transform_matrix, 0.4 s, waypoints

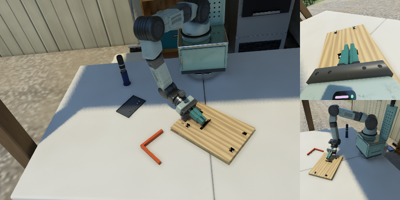R 454 -25 819, 63 70 -33, 74 -67 0, 6. Camera 1205 -51 1654, -72 -19 -67, -10 98 -16
matrix: 0.225 0.742 0.632 0.454 0.243 -0.671 0.701 -0.025 0.944 -0.004 -0.331 0.819; gripper: 0.006

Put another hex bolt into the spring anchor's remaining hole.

matrix: 0.222 0.742 0.632 0.466 0.250 -0.670 0.699 -0.034 0.942 0.002 -0.335 0.810; gripper: 0.004
